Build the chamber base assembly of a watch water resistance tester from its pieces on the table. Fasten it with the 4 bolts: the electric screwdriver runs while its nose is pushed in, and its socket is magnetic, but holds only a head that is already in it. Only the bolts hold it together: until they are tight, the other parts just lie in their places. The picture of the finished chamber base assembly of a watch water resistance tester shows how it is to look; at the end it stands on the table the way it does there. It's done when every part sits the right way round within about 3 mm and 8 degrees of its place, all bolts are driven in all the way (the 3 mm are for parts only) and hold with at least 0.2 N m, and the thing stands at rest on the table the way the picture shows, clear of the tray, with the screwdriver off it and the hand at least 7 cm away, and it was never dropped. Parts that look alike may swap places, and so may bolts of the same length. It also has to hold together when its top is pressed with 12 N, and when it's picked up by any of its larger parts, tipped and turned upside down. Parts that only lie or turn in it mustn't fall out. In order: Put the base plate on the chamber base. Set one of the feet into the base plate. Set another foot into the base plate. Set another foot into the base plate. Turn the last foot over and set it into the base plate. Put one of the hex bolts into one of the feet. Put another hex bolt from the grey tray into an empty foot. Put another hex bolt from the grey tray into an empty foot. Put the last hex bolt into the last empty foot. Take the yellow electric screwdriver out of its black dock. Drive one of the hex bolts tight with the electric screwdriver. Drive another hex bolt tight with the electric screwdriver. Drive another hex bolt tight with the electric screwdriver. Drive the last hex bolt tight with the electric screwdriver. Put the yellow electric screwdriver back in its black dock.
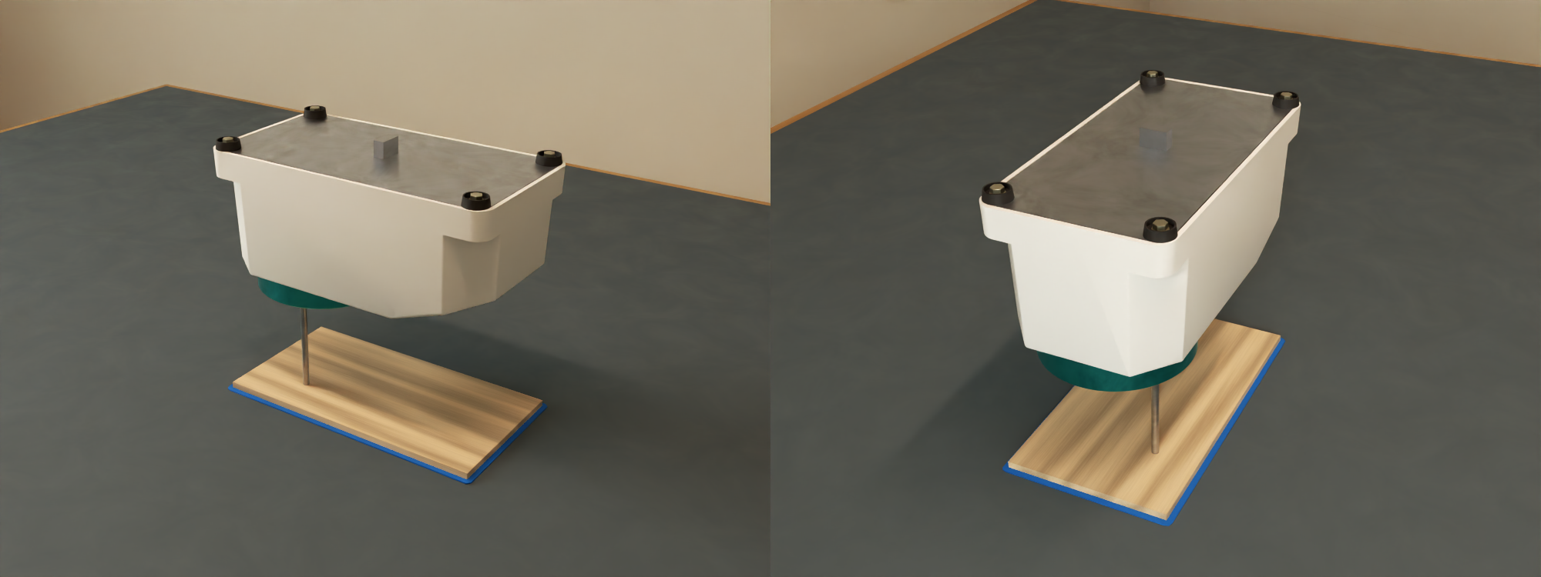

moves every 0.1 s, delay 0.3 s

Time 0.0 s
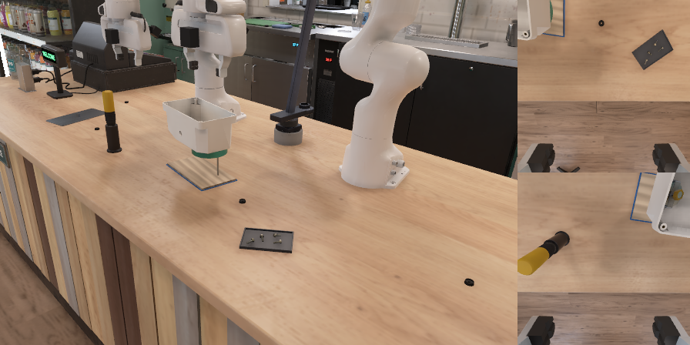C524 R411559565500600500571500429080e458469669 L475547482499600500571500429080e576469541

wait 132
R499501501
R496502504
R492505510500501500460
R486509518500503500460
R479513525500506500460
R472517532500511500460
R469520536500514500469
R468521539500516500500
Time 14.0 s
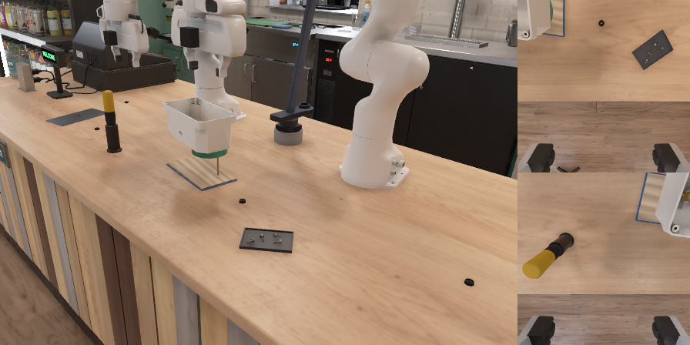C524 R405562572500600500568500426059e459469671 L475547482499600500571500429080e576469541

R469522540500517500500
R469523540500517501500
R469522539500517501500
R469522539500517500500
R468521539500517500500
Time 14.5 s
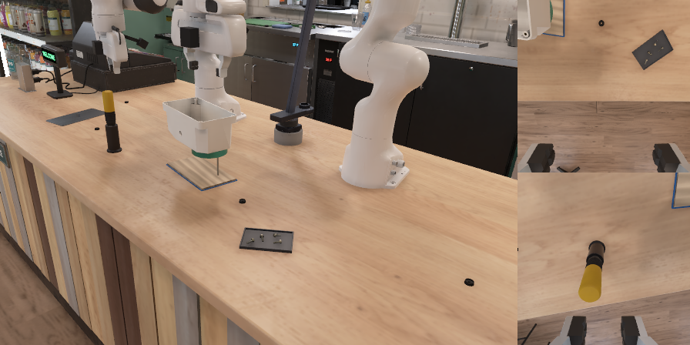C524 R389574592500600500544500410028e458469674 L475547482499600500571500429080e576469541

R468522539501517501500
R468522538501516501500
R467523538501516500500
R466523538500517500500
R466523538500517501500
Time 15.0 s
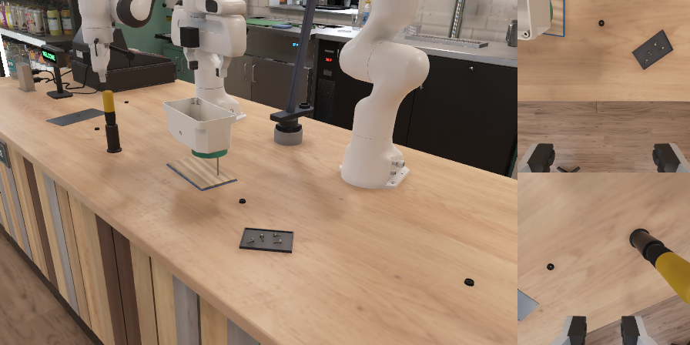C524 R374584611500600500517500401028e452469671 L475547482499600500571500429080e576469541

R467523539500517501500
R468522539500517501500
R469521540501517501500
R469521538501517501500
R469523538500516500500
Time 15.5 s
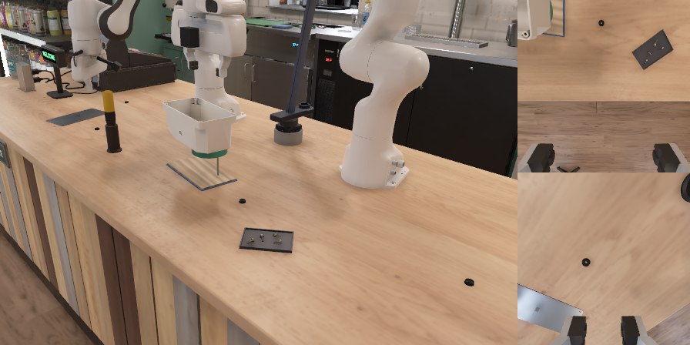C524 R355597634501600500483500401028e439471665 L475547482499600500571500429080e577469541

R468524539500516500500
R468524539500516501500
R469525538501514501500
R470525537501511501500
R471525534500506501500
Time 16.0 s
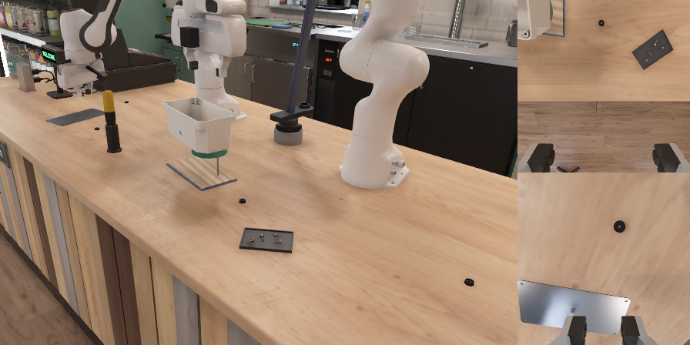C524 R338609654501600500454500411028e421477661 L475547482499600500571500429080e577469541

R474524530500502501500
R479523523
R486521515
R493516506
R498511501
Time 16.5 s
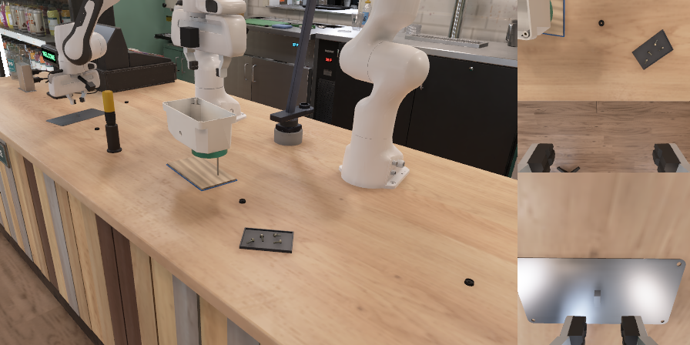C524 R324622672501600500445500417028e404488661 L475547482499600500571500429080e577469541

hold
hold
hold
hold
hold
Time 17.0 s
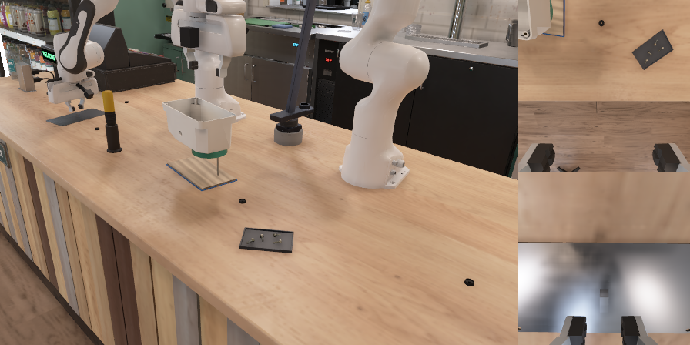C524 R323627674500600500445500417028e400492661 L475547482499600500571500429080e576469541

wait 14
R500501500
R500506500500501500500
R501512500
R501514500
R500510500
R501506500
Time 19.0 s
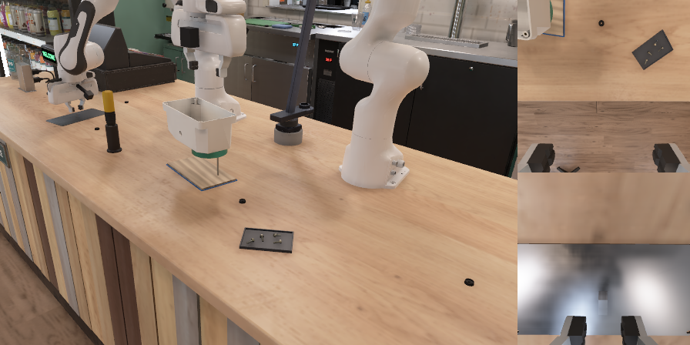C524 R323631673500600500444500417028e399493661 L475547482499600500571500429080e576469541

R501504500500501500500
hold
R500502500
R500501500500500500472
hold
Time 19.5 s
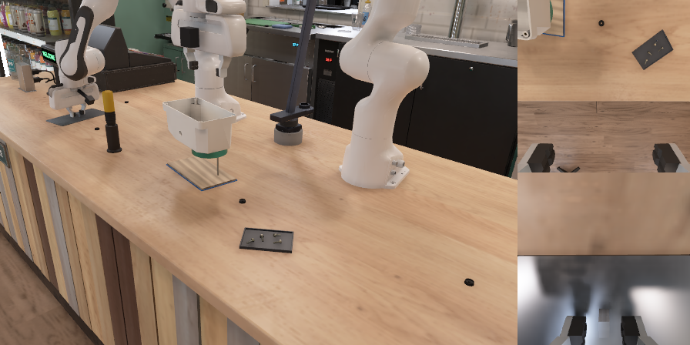C524 R323633673500600500444500417028e397495661 L475547482499600500571500429080e576469541

hold
hold
hold
hold
hold
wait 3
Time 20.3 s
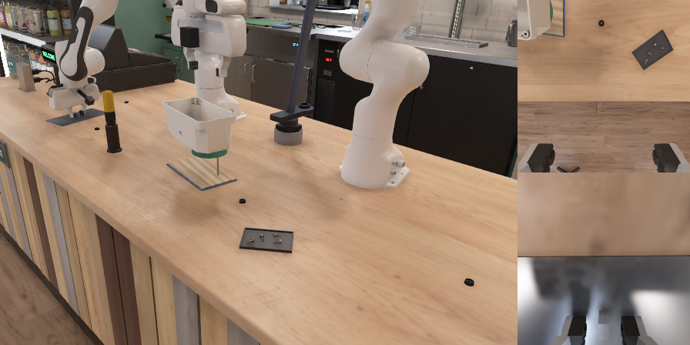C524 R323633673500600500444500417015e397495661 L475547482499600500571500429080e576469541

hold
hold
hold
hold
hold
hold
hold
hold
R500500500500500500500
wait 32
R500497500 L501503500
R500492500 L502508501
R502482497 L503517503500498500460
R508471492500499500500 L505528504500494500460
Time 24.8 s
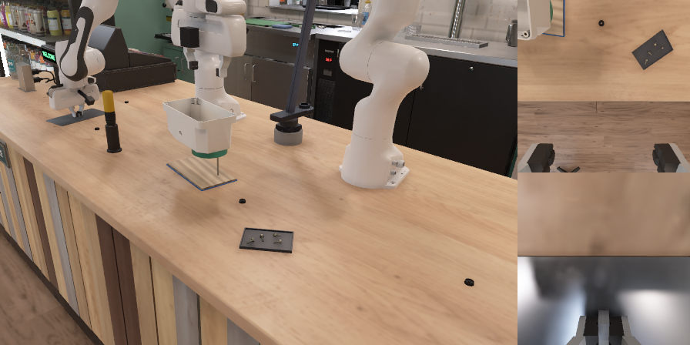C524 R323633673500600500444500417007e397495661 L475547482499600500571500429080e576469541

R515464485500497500500 L507538505500490500460
R522462479500495500500 L509546507500487500460
R527463474500493499500 L511551510501485500473
R529464471500491499500 L513553512504484500500
R530465470500490499500 L514553514509484500500
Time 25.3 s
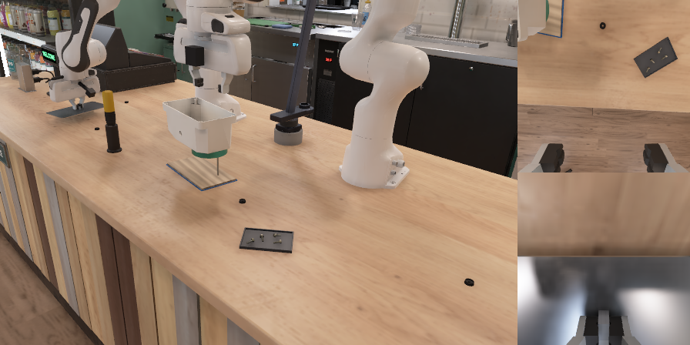C524 R328621669499600500446500416007e409485660 L478560484499600500578500437050e575469541

R531465469500489500500 L514553515513484499500
R531465468500489500500 L514552517515484498500
R531466467500489499500 L514550519516484497500
R531467467500489499500 L514549521516484496500
R532467467499489499500 L514549521516485495500
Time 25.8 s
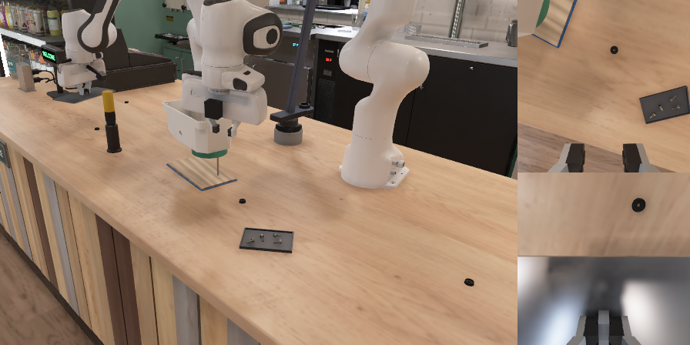C524 R345601652499600500463500407007e432473665 L485591492499598517594506466030e566471534

R534467466499489499500 L513547520515486495500
R534469466500489499500 L510543517513487495500
R534471466500489499500 L507538514510491495500
R534472466500489499500 L505534509506495497500
R535473465500489499500 L503526504503498499500
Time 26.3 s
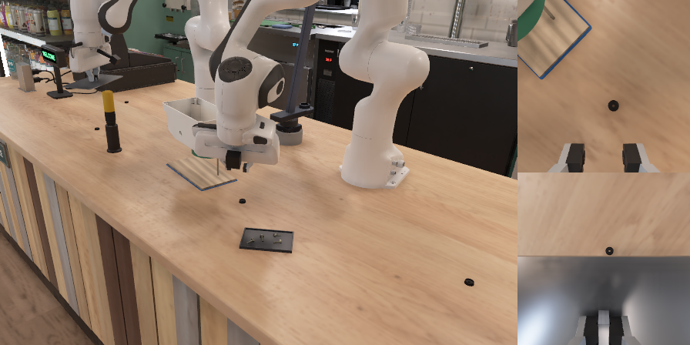C524 R360586636499600500480500402007e453469675 L492614501499591542600504492030e552478522

R536475465500489499500 L501517501501499500500
R536477465499489500500 L499509500
R537479464499488500500
R539482463500488499500
R541484464500489499500
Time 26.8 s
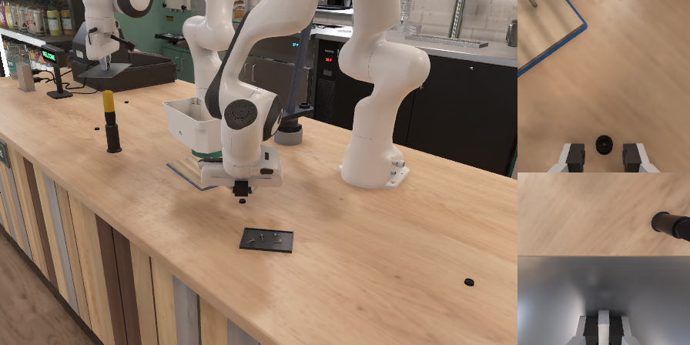C524 R380572616499600500501500400007e467471683 L493628505500587549600501500030e544484515

R541486465500489499500
R540487465500489499500
R540491464500489499500
R542495463499489499500
R543498463499489500500
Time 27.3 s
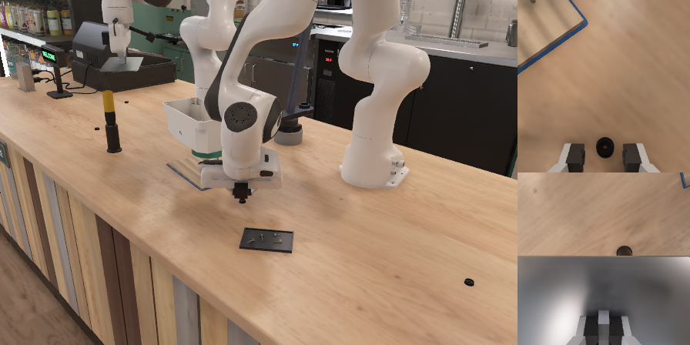C524 R401564598500600501522501402007e471472687 L493629505500587549600501500030e544484515

R544499464500489500500
R543501464500489499500
R542503465499488499500
R542504465499489499500
R542505465500489500500
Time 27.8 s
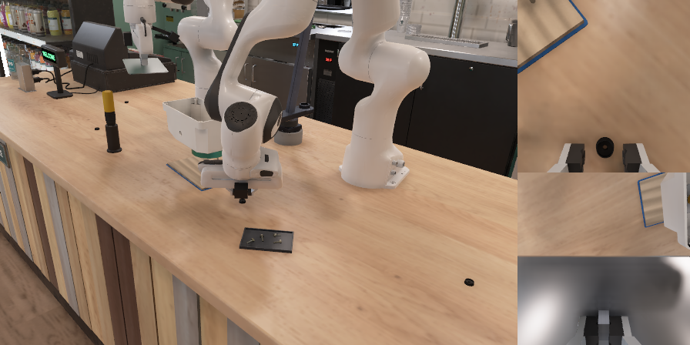C524 R421563581499600501538501408007e468471683 L493629505500587549600501500030e544484515

R542507464500490500500
R542507463499491499500
R541508464499493499500
R539510466
R534513472
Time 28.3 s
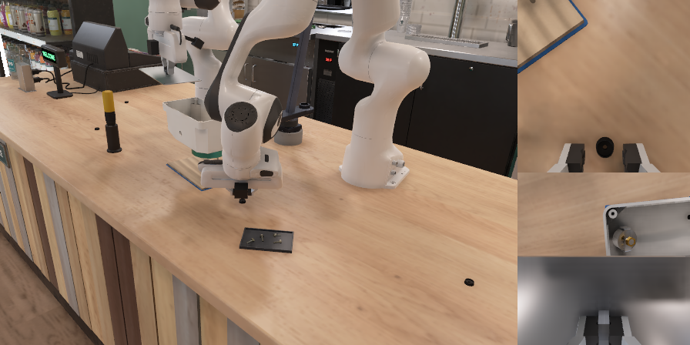C524 R445567561500600501556501417007e463469670 L493629505500587549600501500030e544484515

R526515479499499499500
R517514487
R508511494
R502507497
hold
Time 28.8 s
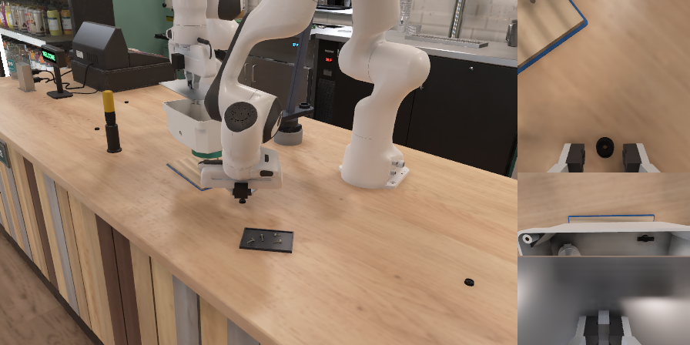C524 R460574548500600501560500420007e459470656 L493629505500587549600501500030e544484515

hold
hold
hold
hold
hold
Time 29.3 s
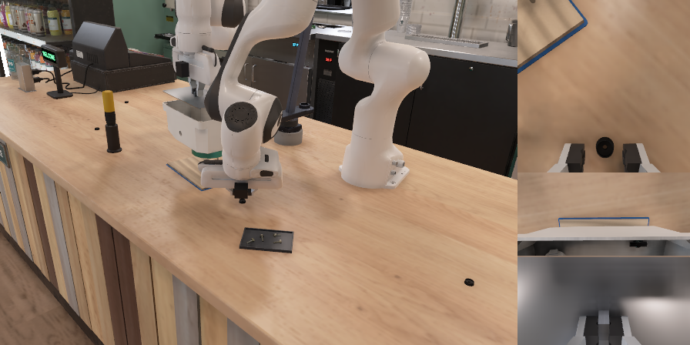C524 R461576547501600500560500420007e458471654 L493629505500587549600501500030e544484515

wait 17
R500501500 L500501500
R501506500 L500503500
R501511500 L500505500
R501514500 L501506500
R500512500500499501500 L501506500
R500509500 L500505500
R500505499 L500504500
R501503499
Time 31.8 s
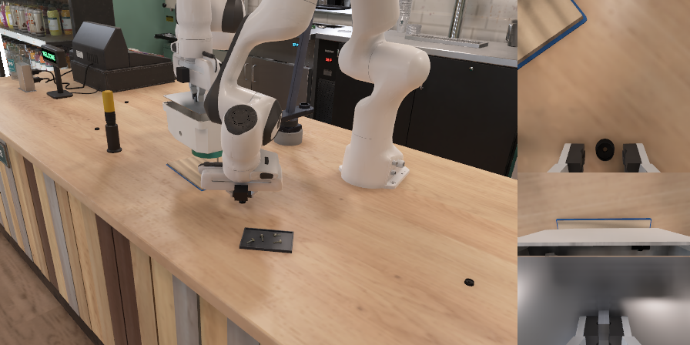C524 R461581547500600500560500420007e457471651 L493631505500587549600501500030e542486514

R500502500 L500501500
R500502501
hold
R500500500
R500500500
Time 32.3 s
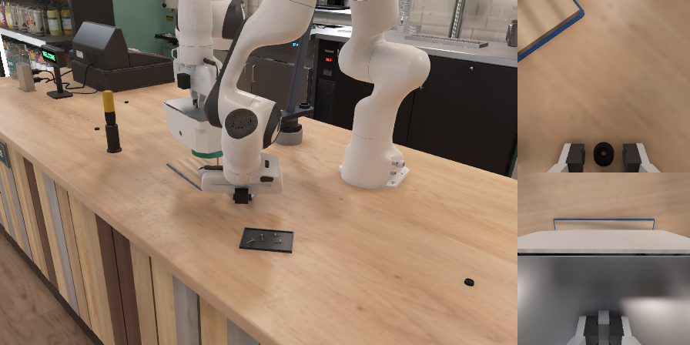C524 R461585547500600500560500420007e456472649 L493632505500587549600501500030e542487513

hold
R500500500
R500500500
hold
hold
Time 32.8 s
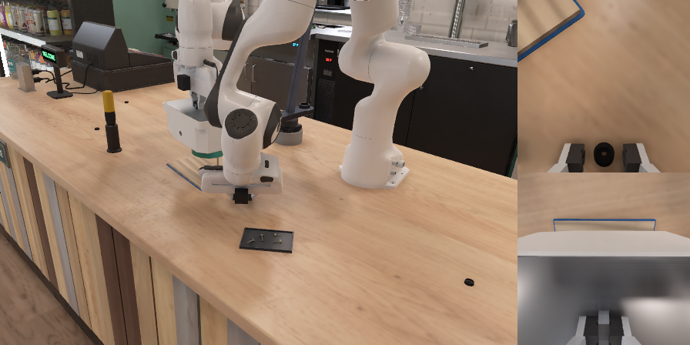C524 R461585547500600500560500420007e456472649 L493632505500587549600501500030e542487513

R500500500
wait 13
R500501500500500500520 L500500500500500500470
hold
hold
hold
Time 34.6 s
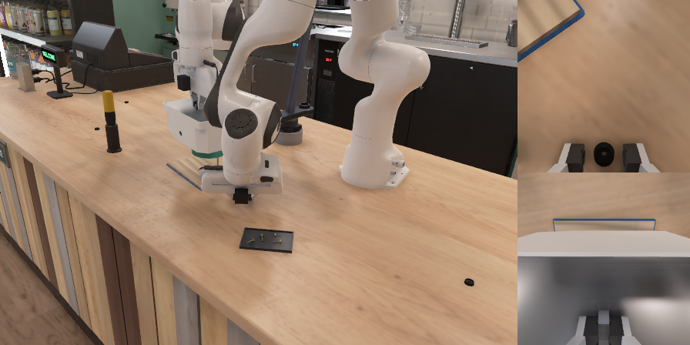C524 R461585547500600500560500420013e456472649 L493632505500587549600501500030e542487513

hold
hold
hold
hold
hold
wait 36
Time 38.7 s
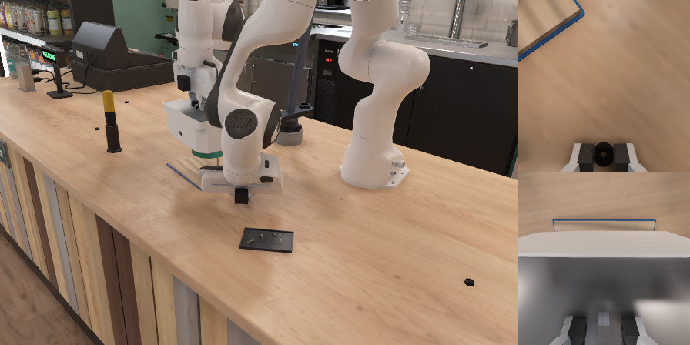C524 R461585547500600500560500420027e456472649 L493632505500587549600501500015e542487513

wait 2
R500497500 L500496500
R500491500500500500505 L500491500
R496483503 L499481501
R491476508 L500470502
R480476517502499499500 L499458501
R469481526504497498500 L497450501501501499500
R460488533505496498500 L493446503502501499500
R458494537505495498500 L489445505
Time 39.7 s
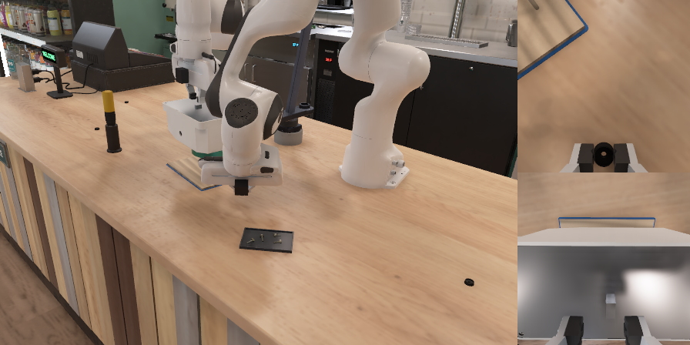C524 R459578550500600500561500420032e459470657 L493622505499587549600501500015e550479520

R457499538506494497503 L485446508502500500500
R458503538506494497500 L480449512
R458505537506495498500 L474454516
R458506536506495498495 L467460521502501500500
R458508536506494497500 L464469523
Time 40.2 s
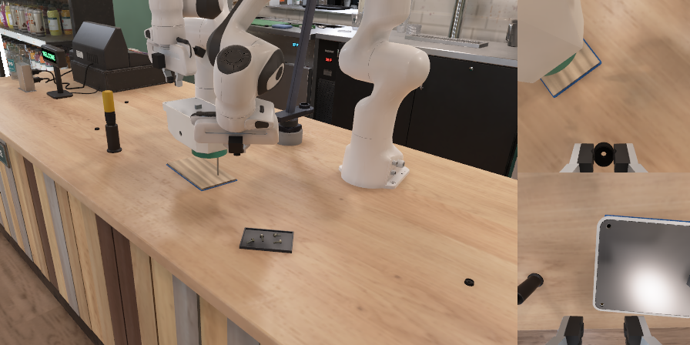C524 R438573568504600508568503427034e461469669 L488594508500587550600500500015e565472533

R457508537506494497500 L465477522
R456509538506495497500 L470488519501500500500
R457509537505495497500 L476499514
R457510536505494497500 L485508510
R456511536506494497500 L494510504
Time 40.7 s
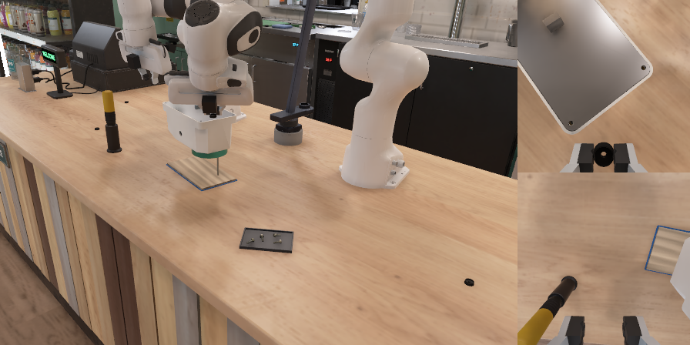C524 R416577587508598518576506435030e460469672 L471577519501586551600500499015e563472535

R456513536506495497500 L499507500
R457515536506495497500
R458516535505495497500 L500501500
R460518535505494497500
R461522535505494496500
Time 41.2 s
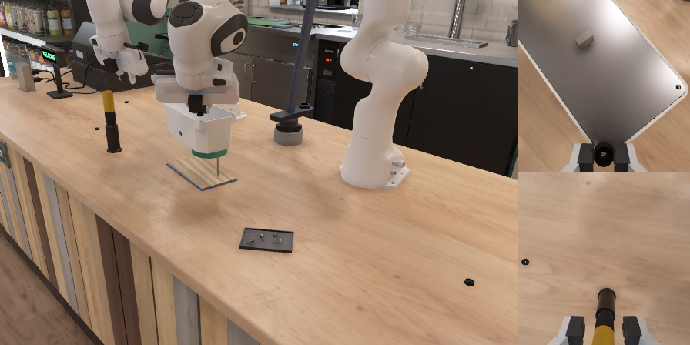C524 R392583608513595529583505444030e453469668 L466580522500585552600500499015e560473534

R461525534506495496500
R463529533506495496500
R465531530505494497500
R468536527504495497500
R471541523504495497500
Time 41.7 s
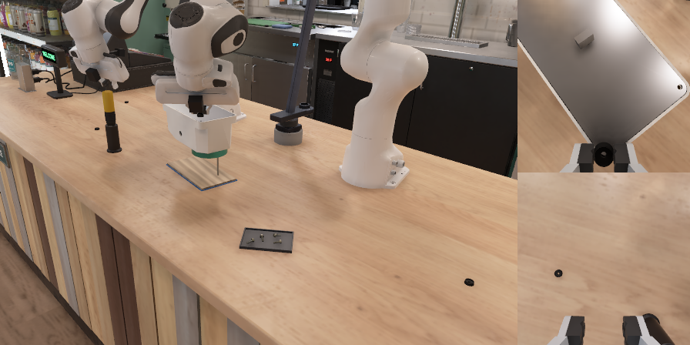C524 R372595626518591539588503453030e439472659 L466580522500586552600500500015e560473534

R476546519504496497500
R481549515
R487545511501499500500
R493538506
R497528502
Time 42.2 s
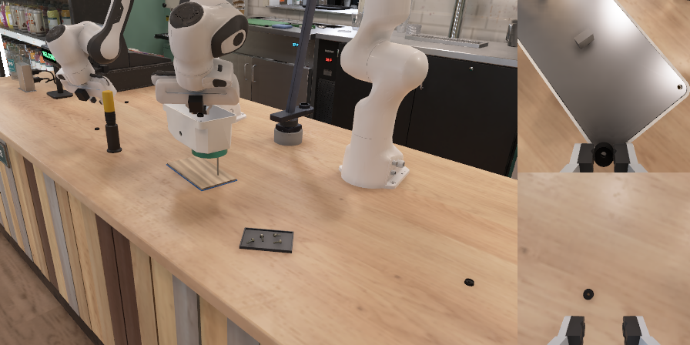C524 R359613637521587545591499460030e419481648 L466580522500586552600500499015e560473534

R500519501
R500510500
hold
hold
R500501500
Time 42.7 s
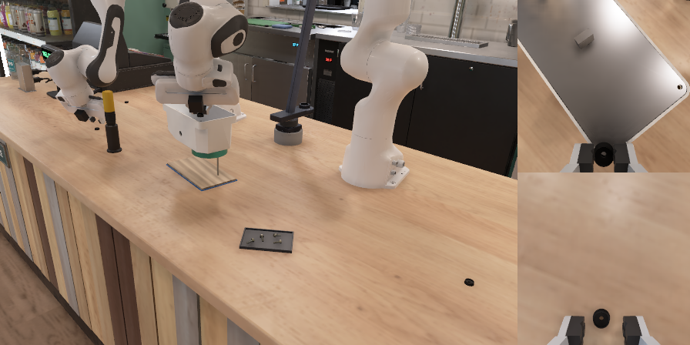C524 R356629639520587546592500460030e411488643 L466580522500585552600500499015e560473534

hold
hold
hold
hold
hold
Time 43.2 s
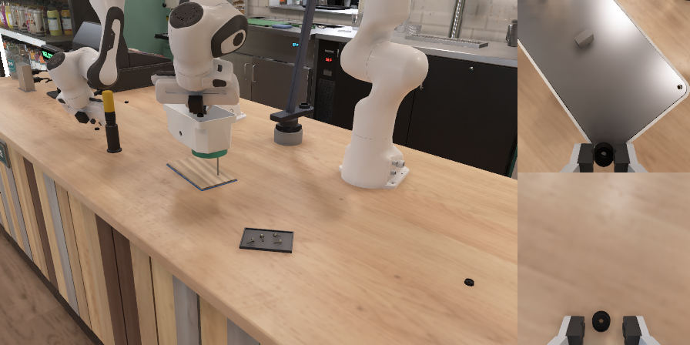C524 R356629639520587546592500460030e411489643 L466580522500585552600500499015e560473534

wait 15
R500502500 L500502500
R499504500500499500500 L500504500
R499506500 L500506500
R498506500 L500506500
R499505500 L500505500
R500504500 L501504500
R500503500
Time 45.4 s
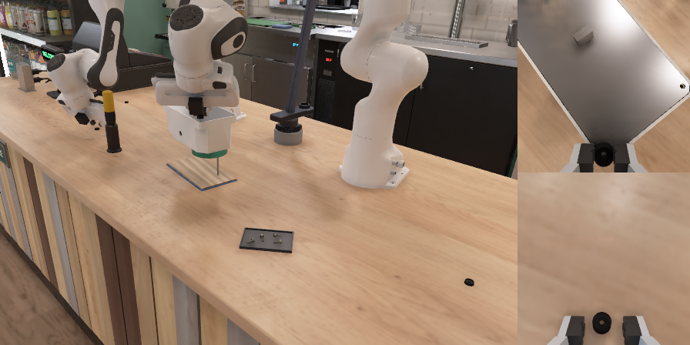C524 R356631639520587546592500461030e409490642 L466582522500585552600500499015e559473533

L500502500
L500501500
hold
hold
hold
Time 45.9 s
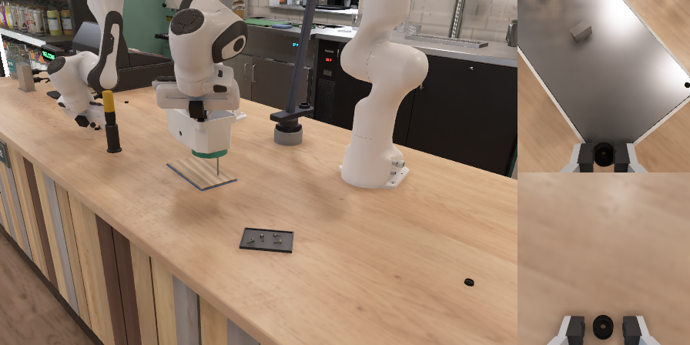C524 R356633639520587546592500461030e408491641 L466583522500586552600500499015e558473533

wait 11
R500500500500500500470 L500501500500500500515
hold
hold
hold
hold
hold
hold
hold
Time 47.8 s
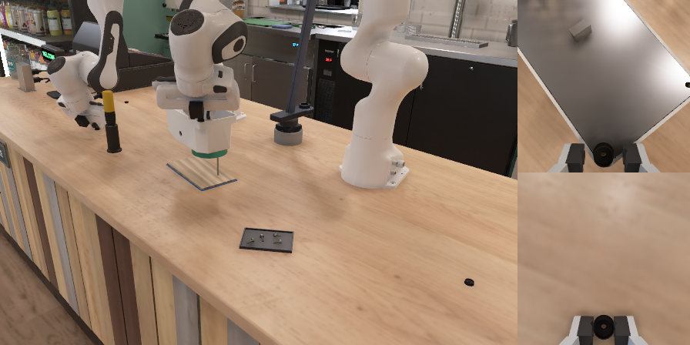C524 R356633639520587546592500461016e409491641 L466584522500586552600500499030e558473533

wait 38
R500499500 L500499500
R500495500 L500494500
R500488500 L501488499
R501475499 L505482494
R502464498 L510480487
R504454496 L518486475499502499500
R508450493 L525497466497506499500
R513449488501500499500 L529509460494510498500
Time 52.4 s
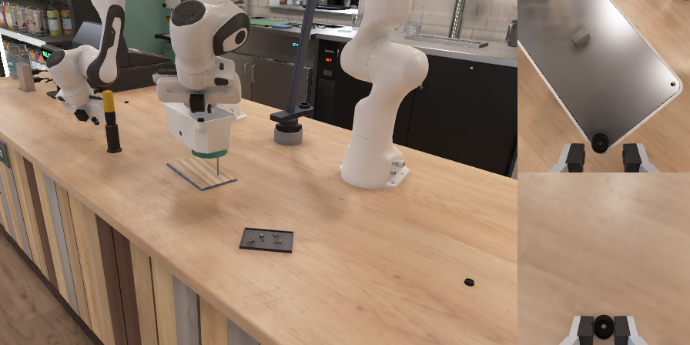C524 R356621638519587545592500461016e414485645 L469576518500586551600500499030e562472535

R518451485 L531517458492515496500
R522455480 L531523458491518495500
R525458474501501499500 L531524457491519495500
R529463469 L532525458491519494500
R533468466501500499500 L533526458491519493500
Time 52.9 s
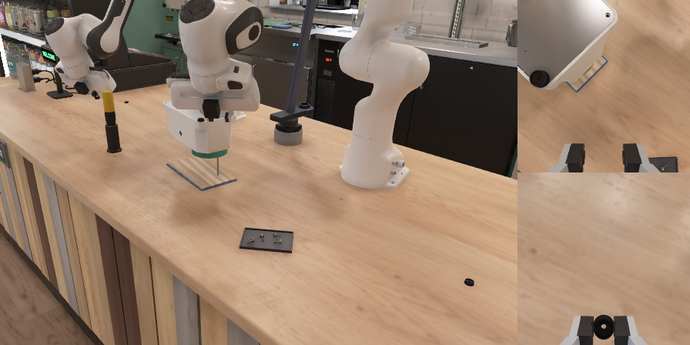C524 R364598632519587546592500461016e432474655 L483582499514590541598495479030e563472531

R536473465 L534525461491520493500
R538477463501500499500 L535524463492520493500
R540482463 L537522464493520492500
R542486463501500499500 L539522464494519491500
R541490463501500499500 L541520466495519492500
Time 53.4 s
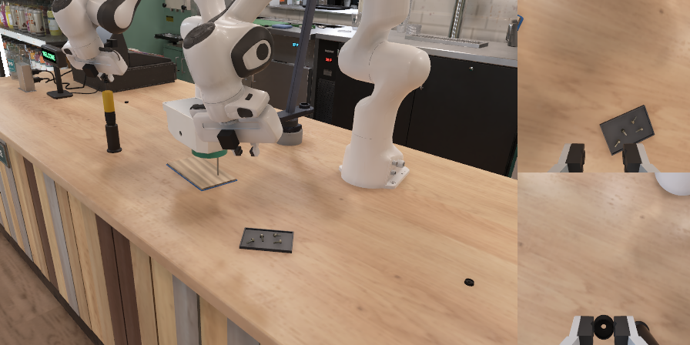C524 R383580613519586547592501461016e444471660 L502595476536592517581478446030e559474525

R541494462 L542519467497518493500
R541496462501501498500 L544518469501515496500
R541497462 L545516470504513498500
R541497462 L547515472505513500500
R541498462 L547513474506513500500
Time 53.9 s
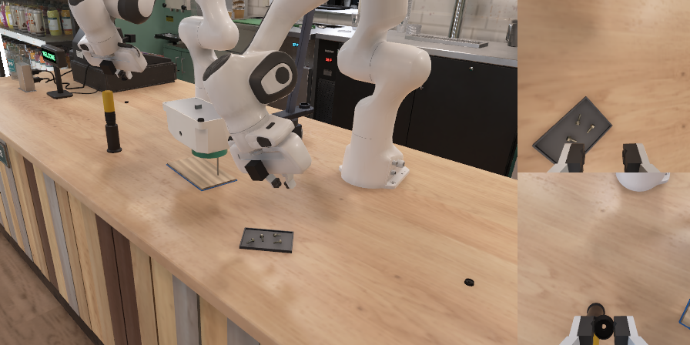C524 R404576593520585549592501461016e447470657 L525605458549587501558468425030e559476519

R540498462 L550512476506512500500
R540499462 L552511478506512500500
R539500462 L553510479507512500500
R537503465 L552508480507512500500
R531509471 L552507482506512500500
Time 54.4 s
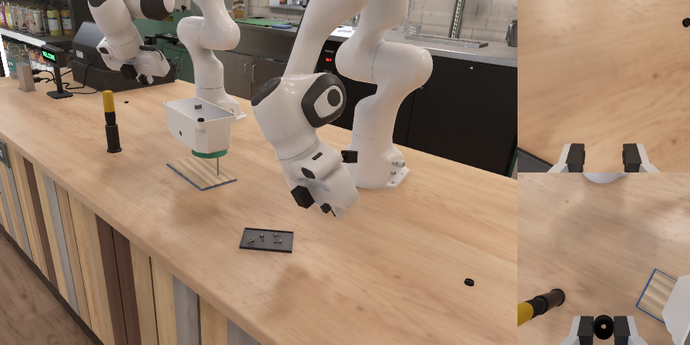C524 R425575573520585549592501460016e447472649 L551611445550587500538478410030e563477513

R524512478 L552507484506512501500
R513513488 L553508484506512500500
R505511495500500500500 L553508483506511500500
L552509483506511500500
R500502500 L551510483506511500500
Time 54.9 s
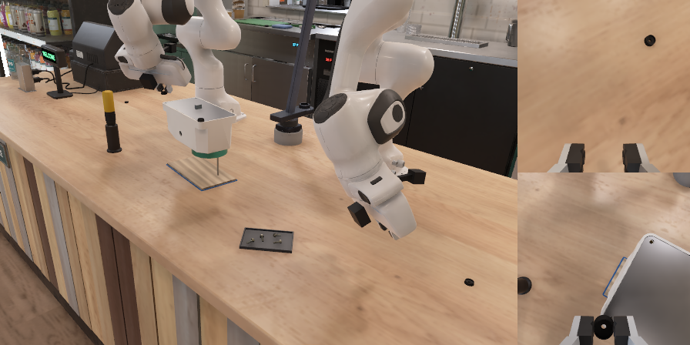C524 R437579562520585549592501461016e446476640 L576615436549587500519489402030e570479506

R500500500 L548513484505509500500
L545514485503507500500
L535517489502504500500
L524518493
L511516496
